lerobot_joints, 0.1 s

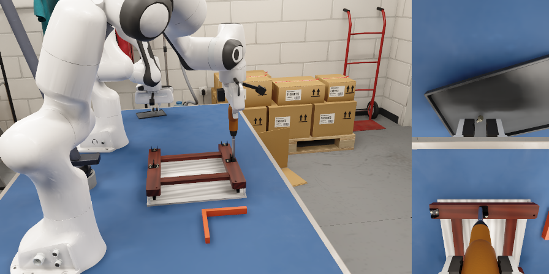R joints -19 25 61 116 -29 53 57, 532 -4 233, 3 0 -100, 0 -100 0, 35. L joints -80 20 12 151 -24 10 39, 244 727 31, 0 0 -100, -100 10 0, 12. Camera 319 -1138 618, 9 92 -38, 99 -11 -3
{"right_j1.pos": -19.1, "right_j2.pos": 25.3, "right_j3.pos": 60.6, "right_j4.pos": 115.8, "right_j5.pos": -29.0, "right_j6.pos": 53.4, "right_j7.pos": 56.7, "right_grip.pos": 44, "left_j1.pos": -80.1, "left_j2.pos": 20.2, "left_j3.pos": 11.7, "left_j4.pos": 151.0, "left_j5.pos": -23.6, "left_j6.pos": 10.0, "left_j7.pos": 38.9, "left_grip.pos": 15}

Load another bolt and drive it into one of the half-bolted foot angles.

{"right_j1.pos": -19.1, "right_j2.pos": 25.4, "right_j3.pos": 60.5, "right_j4.pos": 116.0, "right_j5.pos": -29.1, "right_j6.pos": 53.0, "right_j7.pos": 56.8, "right_grip.pos": 0, "left_j1.pos": -83.3, "left_j2.pos": 19.0, "left_j3.pos": 15.0, "left_j4.pos": 150.6, "left_j5.pos": -23.8, "left_j6.pos": 11.9, "left_j7.pos": 31.6, "left_grip.pos": 15}
